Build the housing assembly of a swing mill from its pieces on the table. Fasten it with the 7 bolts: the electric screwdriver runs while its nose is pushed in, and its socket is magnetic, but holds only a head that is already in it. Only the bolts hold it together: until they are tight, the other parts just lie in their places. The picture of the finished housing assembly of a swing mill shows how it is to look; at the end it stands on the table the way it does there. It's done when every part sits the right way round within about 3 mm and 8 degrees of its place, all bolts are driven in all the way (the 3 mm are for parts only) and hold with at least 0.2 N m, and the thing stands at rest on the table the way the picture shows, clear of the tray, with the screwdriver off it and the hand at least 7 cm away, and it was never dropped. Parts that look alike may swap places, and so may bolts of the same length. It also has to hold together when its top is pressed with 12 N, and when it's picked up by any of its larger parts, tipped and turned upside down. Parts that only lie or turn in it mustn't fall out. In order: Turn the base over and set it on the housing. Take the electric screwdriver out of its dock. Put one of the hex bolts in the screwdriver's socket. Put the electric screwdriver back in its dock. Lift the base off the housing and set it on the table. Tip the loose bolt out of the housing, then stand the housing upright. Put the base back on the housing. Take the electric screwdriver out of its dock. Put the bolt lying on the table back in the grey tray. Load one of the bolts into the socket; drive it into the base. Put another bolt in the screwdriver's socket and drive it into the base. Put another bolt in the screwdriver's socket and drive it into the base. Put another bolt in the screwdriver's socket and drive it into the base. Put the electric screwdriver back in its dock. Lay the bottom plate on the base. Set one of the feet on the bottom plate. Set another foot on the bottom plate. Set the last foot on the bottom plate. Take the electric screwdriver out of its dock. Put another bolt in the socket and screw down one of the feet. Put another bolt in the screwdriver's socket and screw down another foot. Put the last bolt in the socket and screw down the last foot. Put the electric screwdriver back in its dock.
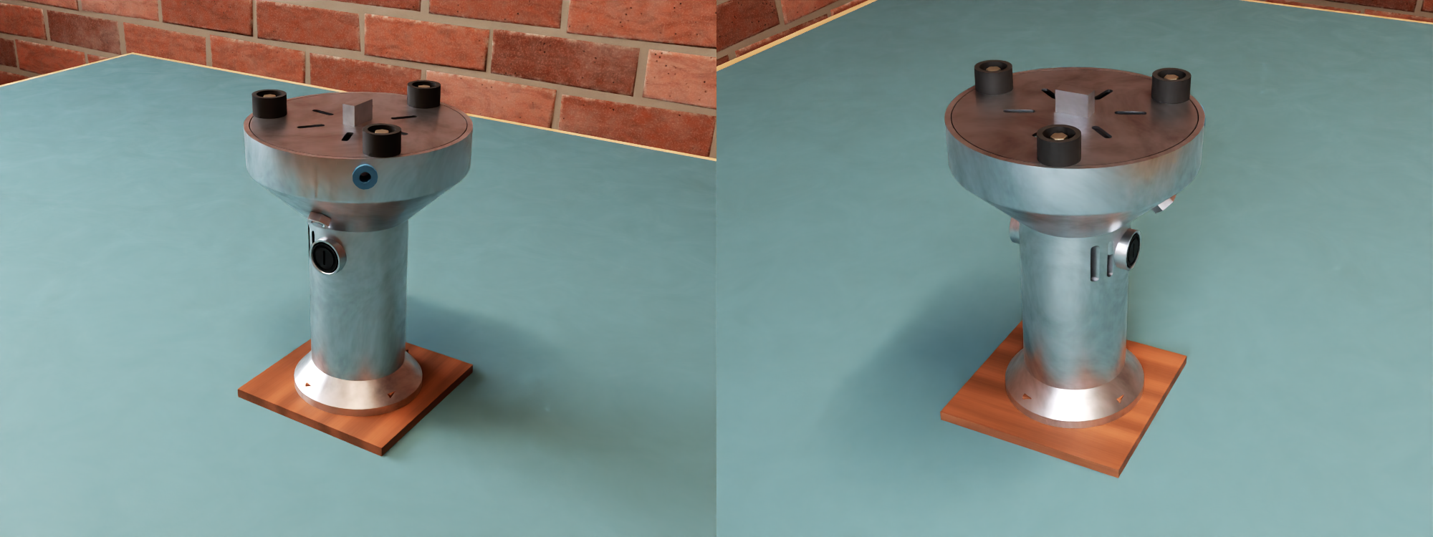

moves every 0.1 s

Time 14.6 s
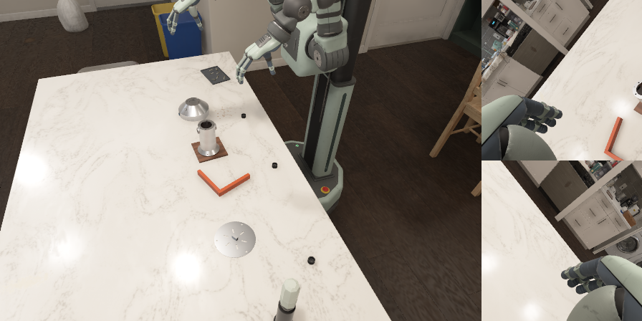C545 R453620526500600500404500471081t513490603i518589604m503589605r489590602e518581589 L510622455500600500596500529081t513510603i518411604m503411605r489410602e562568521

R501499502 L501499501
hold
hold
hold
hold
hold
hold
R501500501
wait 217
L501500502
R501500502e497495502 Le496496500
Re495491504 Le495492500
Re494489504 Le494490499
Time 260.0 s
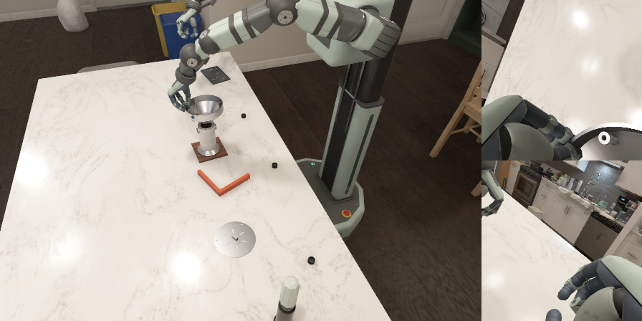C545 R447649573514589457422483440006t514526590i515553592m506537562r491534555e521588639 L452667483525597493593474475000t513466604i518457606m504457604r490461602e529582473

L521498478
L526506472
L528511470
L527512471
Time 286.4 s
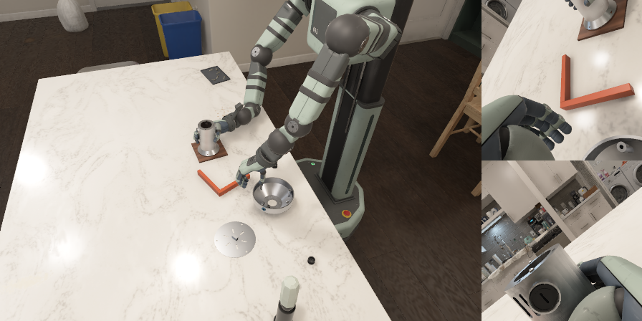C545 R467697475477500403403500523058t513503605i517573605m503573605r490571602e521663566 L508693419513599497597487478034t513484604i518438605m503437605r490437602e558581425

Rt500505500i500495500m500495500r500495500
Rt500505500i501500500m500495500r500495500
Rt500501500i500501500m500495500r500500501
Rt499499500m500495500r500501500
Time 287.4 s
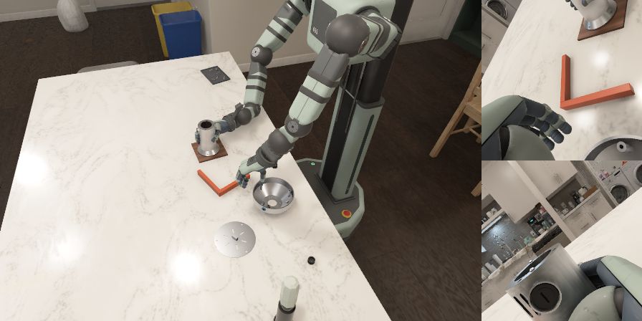C545 R467697475477500403403500523044t513511604i517570605m504565605r490568602e521663566 L509693419513599497597487478034t513484604i518438605m503437605r490437602e558581425

Rm500494499r500497500
Ri500492499
Rm500495499
hold
Ri500494500
Ri500495500
hold
Ri500494500
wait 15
Rr500497500
hold
Rt501510499
hold
hold
hold
hold
hold
Rt500509500
hold
hold
hold
hold
hold
hold
hold
Ri499494500
hold
hold
hold
hold
Ri500494500
hold
hold
hold
Rm500496499
hold
hold
Rt501511499i500493500
Rt501522496i500487498m500493498r501496499
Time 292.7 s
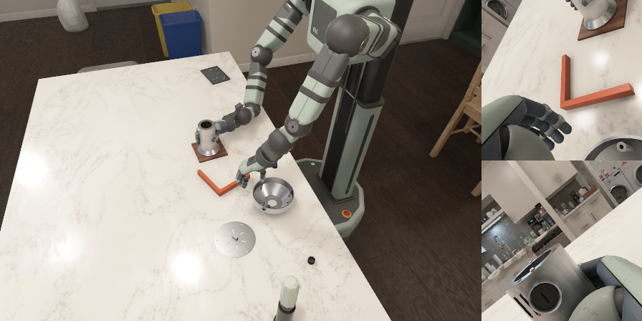C545 R467697475477500403403500523043t513511604i517568605m503564605r489567602e521663566 L508693419513599497597487478034t513484604i518438605m503437605r490437602e558581425

Rt503534491i500480497m500489497r501494499
Rt503535490i500479496m500488497
Rt502533491r500493499
Rt502531491
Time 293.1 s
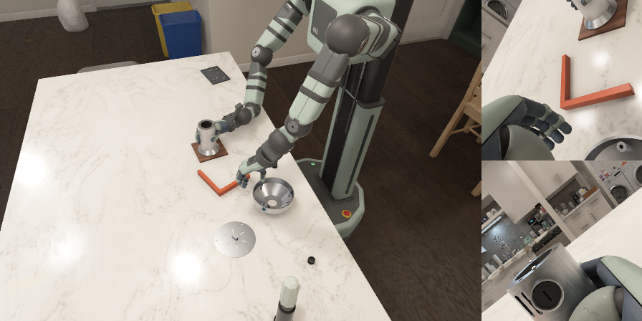C545 R467697475477500403403500523038t514514603i518567604m503563605r490566602e521663566 L509693419513599497597487478034t513484604i518438605m503437605r490437602e558581425

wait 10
Ri499481497
hold
hold
hold
hold
hold
R501497501
R501494501m501489496
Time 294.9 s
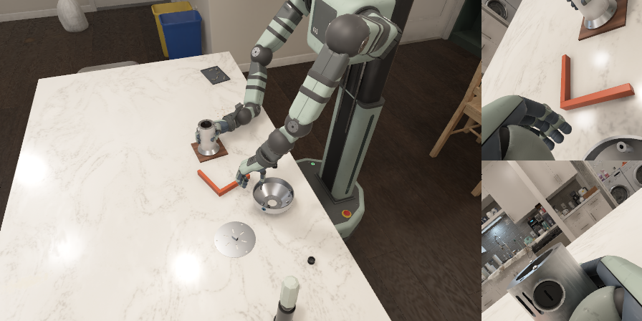C545 R467697475477500403403500523038t513514603i517567604m503563605r489566602e521663566 L508693419513599497597487478034t513484604i518438605m503437605r490437602e558581425

R500492501t502531492r501493499
R500491501
R501490502
R501492502
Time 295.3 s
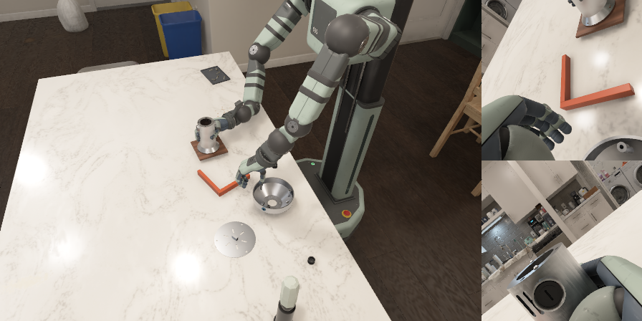C545 R467694475477500403403500523038t513514603i517567604m503563605r490566602e518662568 L508693419513599497597487478034t513484604i518438605m503437605r490437602e558581425

Rr500493499
hold
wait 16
Rt501531492
hold
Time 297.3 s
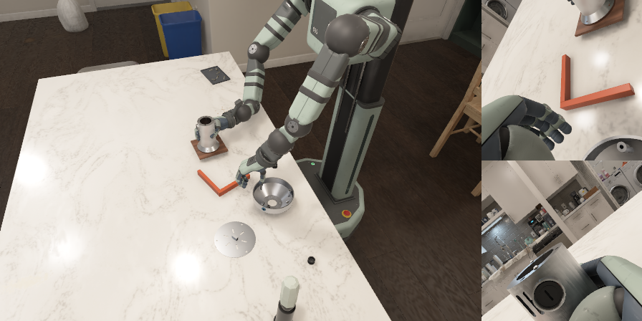C545 R467693475477499403403500523038t513514603i517566604m503563605r489566602e518662568 L508693419513599497597487478034t513484604i518438605m503437605r490437602e558581425

hold
Rt502531492
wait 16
Rt503531492
hold
hold
hold
hold
Rt502531492
R500493504
R498486507
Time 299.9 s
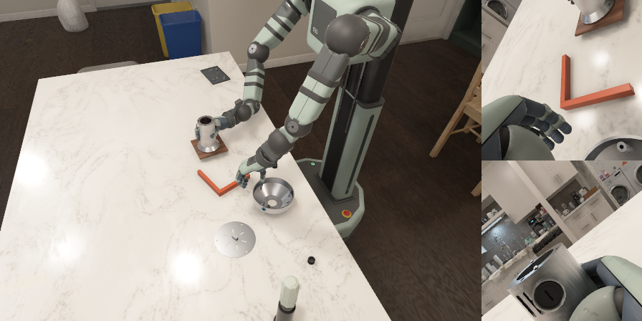C545 R467692476477499403403500523038t513514603i517566604m503563605r489566602e517661569 L508693419513599497597487478034t513484604i518438605m503437605r490437602e558581425

R495481512500500499500
R494479515498500498500
R492483517494500495500
R492489518490500492500e498499518
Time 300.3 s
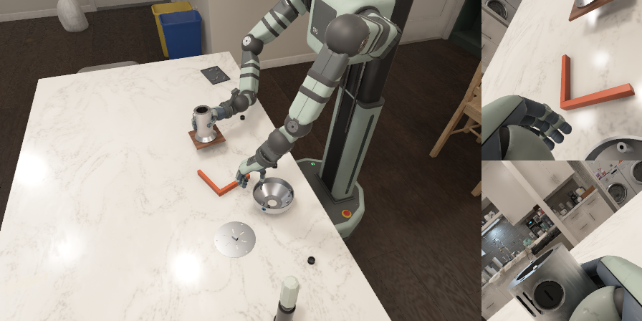C545 R464685481477496403403505523038t513514603i517566604m503563605r489566602e512657577 L508693419513599497597487478034t513484604i518438605m503437605r490437602e558581425

R493493520488500491500
R493494522487500490500
R492495522487500490500
R492496521487500490500
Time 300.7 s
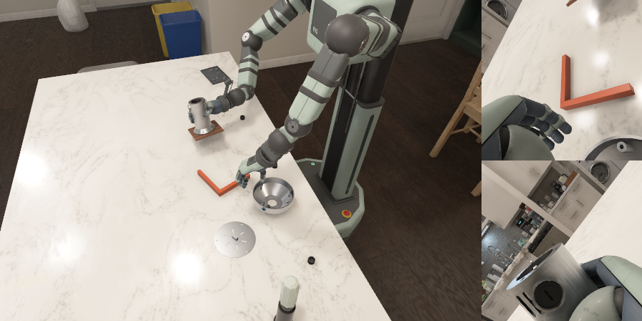C545 R460682490475482405405524521038t513514603i517566604m503563605r489566602e512657586 L508693419513599497597487478034t513484604i518438605m503437605r490437602e558581425

R493495519487500490500
R494495518488500490500
R494495517488500490500
R495496516487500490500m500489496
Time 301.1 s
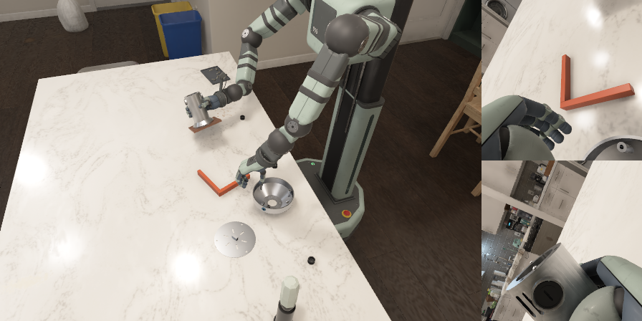C545 R456680498471468410410542514038t513514603i517566604m503563605r489566602e512657592 L508693419513599497597487478034t513484604i518438605m503437605r490437602e558581425

R496498514487500490500
R496499513487500490500
R496500512487500490500r501493498
R495500513488500490500
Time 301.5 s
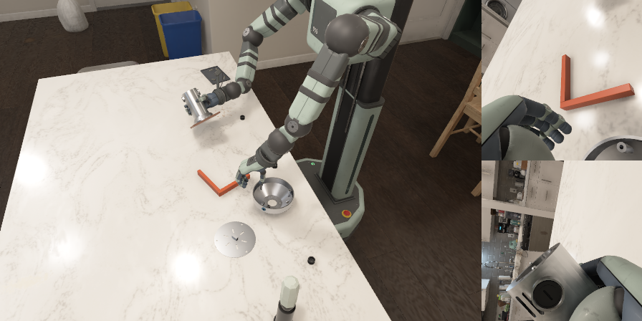C545 R454679503466457417417556505038t513514603i517566604m503562605r489565602e513657596 L508693419513599497597487478034t513484604i518438605m503437605r490437602e558581425

R495500513488500490500
R495500512487500489500
R495500513487500489500
R495499513488500490500e505503507
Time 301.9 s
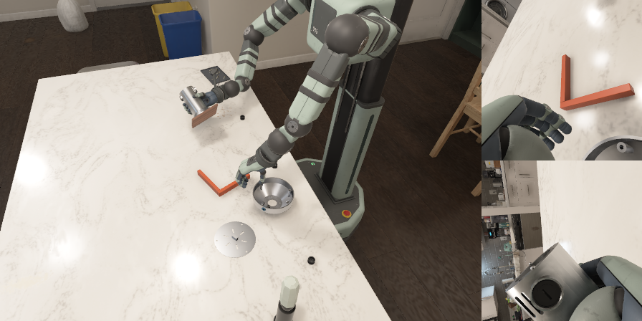C545 R451680510457447427429570491037t513514603i517566604m503562604r490565601e514657599 L508693419513599497597487478034t513484604i518438605m503437605r490437602e558581425

R495500513488500490500
R496500513487500490500i500481497r500494499
R496498513487500490500
R495497513487500489500
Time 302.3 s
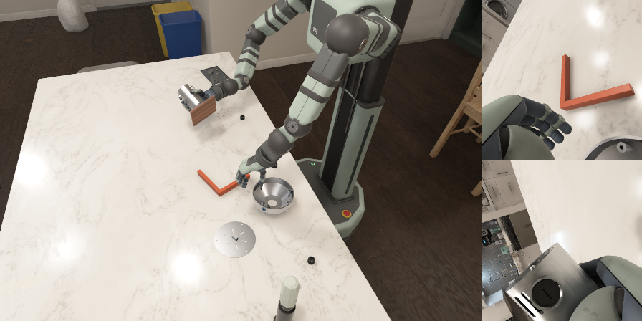C545 R448680515448441438440577477037t513515603i517566604m503562604r490565601e516658603 L508693419513599497597487478034t513484604i518438605m503437605r490437602e558581425

R496498512488500490500i500481497
R497499511489500491500
R497499509491500493500
R498499507494500495500
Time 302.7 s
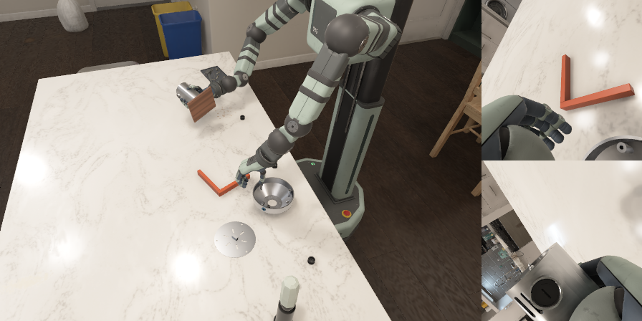C545 R446680520440440447451580464037t513515603i518566604m503562604r489565601e517658606 L508693419513599497597487478034t513484604i518438605m503437605r490437602e558581425

R499499504496500497500
hold
R501499500
hold
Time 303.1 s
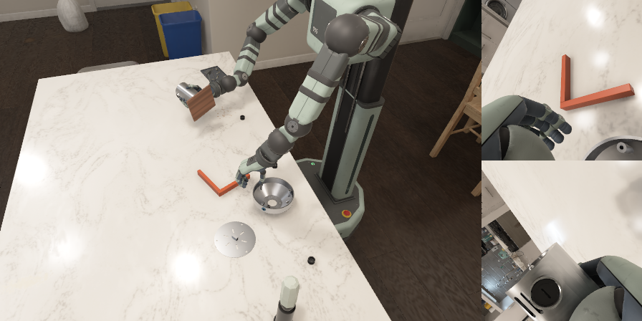C545 R446680521439439449453580461037t513515603i518566604m503562604r489565601e518658606 L508693419513599497597487478034t513484604i518438605m503437605r490437602e558581425

hold
hold
Rt503530493
hold
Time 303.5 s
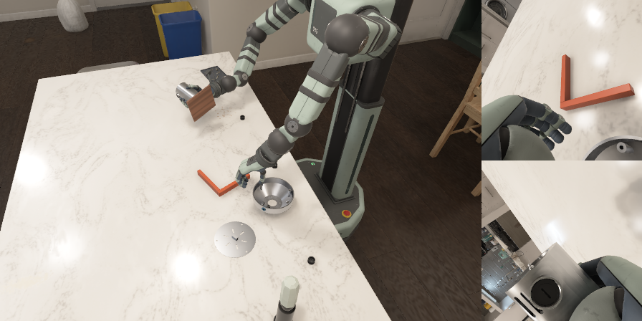C545 R446680521439439449453580461037t513515603i518566604m503562604r489565601e518658606 L508693419513599497597487478034t513484604i518438605m503437605r490437602e558581425

hold
hold
Rt503530492
hold
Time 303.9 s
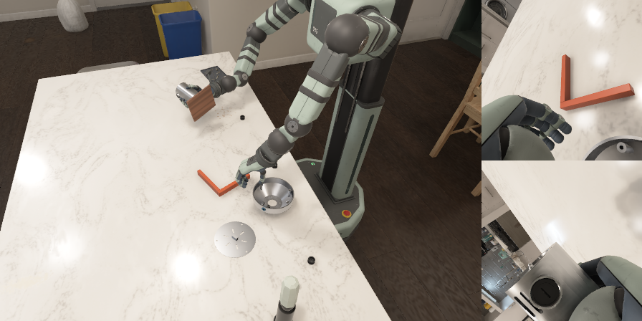C545 R446680521439439449453580461037t513515603i518566604m503562604r489565601e518658606 L508693419513599497597487478034t513484604i518438605m503437605r490437602e558581425

hold
hold
hold
hold
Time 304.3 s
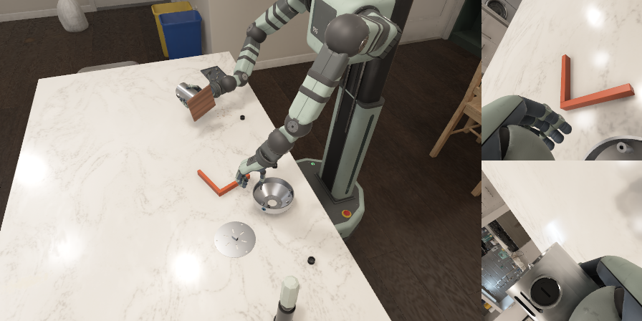C545 R446680521439439449453580461037t513515603i518566604m503562604r489565601e518658606 L508693419513599497597487478034t513484604i518438605m503437605r490437602e558581425

hold
hold
hold
hold
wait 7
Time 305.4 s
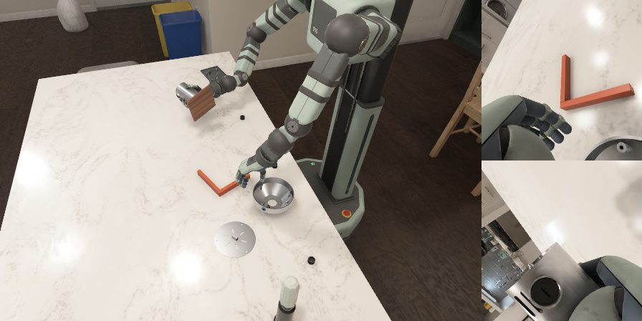C545 R446680521439439449453580461037t513515603i518566604m503562604r489565601e518658606 L508693419513599497597487478034t513484604i518438605m503437605r490437602e558581425

hold
hold
hold
hold
Rt502529493
hold
Rm501489497
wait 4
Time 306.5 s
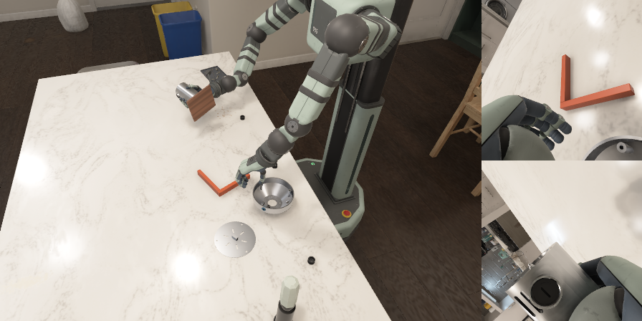C545 R446680521439439449453580461037t513515603i518566604m503562604r490565601e518658606 L508693419513599497597487478034t513484604i518438605m503437605r490437602e558581425

R501499501498500498500
R501499501494500495500
R501500500491500492500
R501500500489500490500
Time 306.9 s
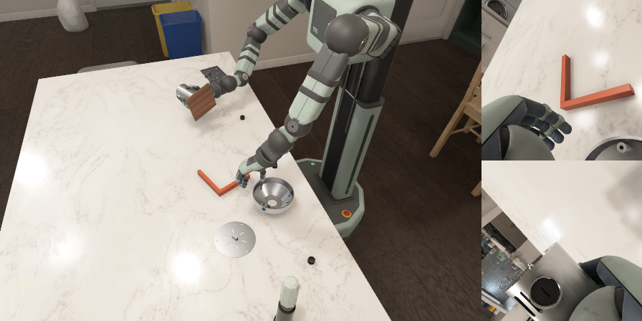C545 R446681521435440454459579455037t513515603i518566604m503562604r490565601e518658606 L508693419513599497597487478034t513484604i518438605m503437605r490437602e558581425

R501499500487500490500
R501500500487500489500
R501501500487500489500
R501500500487500490500
